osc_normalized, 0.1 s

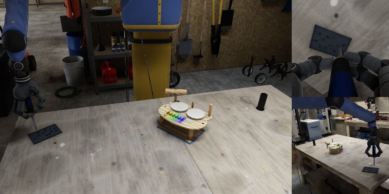R 811 -572 147, 1 -2 -100, 86 -50 2, 14, tips 0 -21 158, 15 15 159, -15 15 159. Base. Camera 1749 16 793, -87 -3 -50, -3 100 0

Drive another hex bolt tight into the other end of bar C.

[0.004, -0.028, -0.035, -0.002, -0.002, -0.007, 1.00, 0.000, 0.000, 0.000, 0.000, 0.000, 0.000, 0.000, 0.000, 0.000, 0.000, 0.000, 0.000]
